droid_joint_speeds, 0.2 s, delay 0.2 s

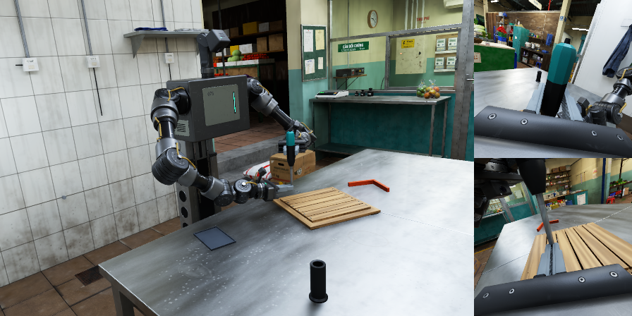R joints 57 33 -113 98 31 2 -122, 515 -8 95, 42 90 -10, 91 -42 0, 2. L joints 34 32 -59 119 -2 -20 -134, 525 -6 244, 57 -82 -1, -82 -57 0, 32. Torso joints 731. Base. Camera 1369 -1083 588, -71 66 -25, 69 72 -7

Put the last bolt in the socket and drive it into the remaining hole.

[0.00, 0.00, 0.00, -0.01, 0.00, 0.00, 0.01, 0.91, 0.00, 0.00, 0.00, 0.00, 0.00, 0.00, 0.00, 1.00, 0.000, 0.000, 0.000, 0.00]
